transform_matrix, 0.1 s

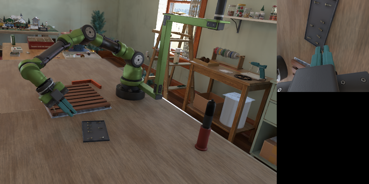R 395 250 66, -62 21 -76, 78 27 -56, 6. Camera 584 1042 476, -49 -80 -36, -87 48 11
matrix: -0.084 0.782 -0.617 0.395 0.942 0.265 0.208 0.250 0.326 -0.564 -0.759 0.066; gripper: 0.006

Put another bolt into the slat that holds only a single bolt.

matrix: 0.214 0.775 -0.594 0.408 0.974 -0.126 0.187 0.217 0.070 -0.619 -0.782 0.069; gripper: 0.000
